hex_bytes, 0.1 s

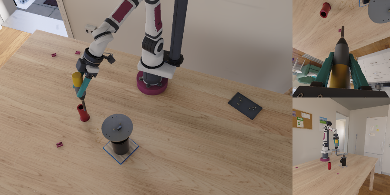R -263 779 589, -48 83 -27, 46 -2 -89, 37. Camera 1118, 0 82 58, 100 1 0

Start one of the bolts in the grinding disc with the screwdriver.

7F59007867577E1723A7C
